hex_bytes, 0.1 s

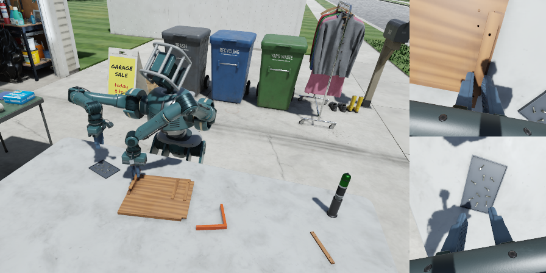R -517 777 1196, 0 100 0, -10 -1 -100, 34. L -309 869 1072, 0 100 0, -99 0 11, 14. Base. Camera 930, 2 51 86, 100 -4 0

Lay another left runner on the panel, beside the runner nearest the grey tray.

800800800800800800B0381E7C6849800800800FF5800800800
